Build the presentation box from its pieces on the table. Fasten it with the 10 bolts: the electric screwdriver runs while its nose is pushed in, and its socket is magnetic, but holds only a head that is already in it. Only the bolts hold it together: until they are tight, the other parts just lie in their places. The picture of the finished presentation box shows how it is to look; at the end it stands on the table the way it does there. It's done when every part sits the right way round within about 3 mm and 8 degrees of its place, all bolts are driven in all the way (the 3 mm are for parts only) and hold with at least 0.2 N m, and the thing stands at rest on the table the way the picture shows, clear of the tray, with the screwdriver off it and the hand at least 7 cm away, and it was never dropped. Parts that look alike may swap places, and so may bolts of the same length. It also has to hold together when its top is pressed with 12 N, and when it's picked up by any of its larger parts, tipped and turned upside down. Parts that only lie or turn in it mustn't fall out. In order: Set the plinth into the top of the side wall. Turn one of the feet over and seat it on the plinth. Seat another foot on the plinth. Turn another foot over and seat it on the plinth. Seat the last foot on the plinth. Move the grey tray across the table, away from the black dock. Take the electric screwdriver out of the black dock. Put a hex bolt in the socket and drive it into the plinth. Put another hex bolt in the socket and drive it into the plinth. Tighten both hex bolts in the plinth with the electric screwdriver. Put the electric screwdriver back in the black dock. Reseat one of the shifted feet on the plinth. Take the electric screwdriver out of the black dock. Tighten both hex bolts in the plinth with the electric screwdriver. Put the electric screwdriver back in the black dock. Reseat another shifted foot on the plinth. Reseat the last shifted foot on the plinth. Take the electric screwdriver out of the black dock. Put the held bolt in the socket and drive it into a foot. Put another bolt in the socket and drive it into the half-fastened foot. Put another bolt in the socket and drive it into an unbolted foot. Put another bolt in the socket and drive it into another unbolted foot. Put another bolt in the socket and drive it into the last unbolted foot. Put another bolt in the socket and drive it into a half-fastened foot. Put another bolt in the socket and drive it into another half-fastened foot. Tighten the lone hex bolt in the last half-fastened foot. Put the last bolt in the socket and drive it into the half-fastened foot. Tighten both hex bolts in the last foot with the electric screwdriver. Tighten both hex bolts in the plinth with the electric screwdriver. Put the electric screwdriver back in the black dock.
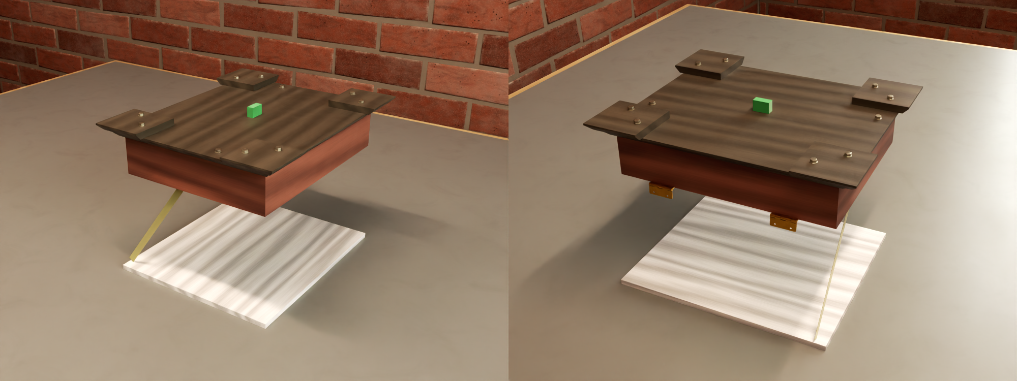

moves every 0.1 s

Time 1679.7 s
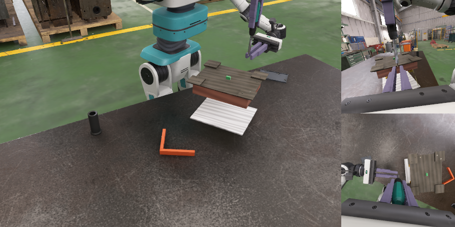C537 R586614554502600498431500427027e520561522 L588650556432515429428498569007e610640675

R501490498500494500500 L512508514512500502500
R502492496500487500500 L518514519520500503500
R502496493500477500500 L523519524528499504500
R502500491500466501500 L527523528533498504500
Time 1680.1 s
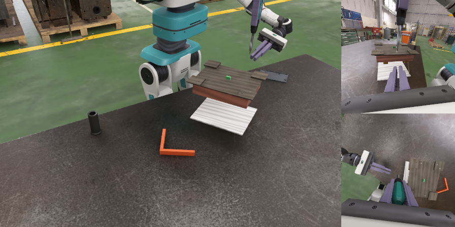C537 R587612552502600498454499411027e520561522 L596657565431535437428471563007e616632678

R502501490500459501500 L529525529535496504500
R501502489500455501500 L528526528535494503500
R500502487499453501500e496496498 L526526528535492501500
R501502486500453501500 L526524530536491500500
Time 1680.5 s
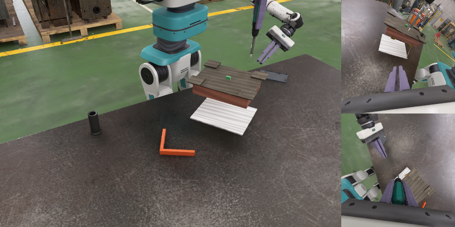C537 R588613546501600499521499402027e519562521 L608668578435562456425442531007e623622677

R502501487500453501500 L527522531535490499500
R502502487500453501500 L528522530534489498500
R502502487500453501500 L528522530534488497500
R503501488500453501500 L528520531534487495500
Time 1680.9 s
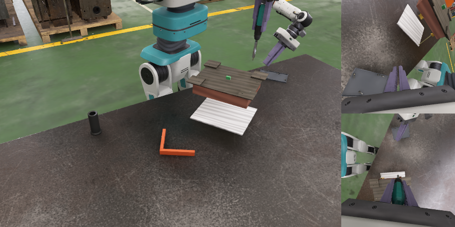C537 R589614540500600500580500441027e519565520 L621678591442580483421440484007e627615671

R502501488500453501500e499497500 L529519532533486493500
R501501488501452501500e497493500 L529518531532486491500
R501501487501452500500 L529519531532486490500
R502502487501453500500 L529520531531486488500
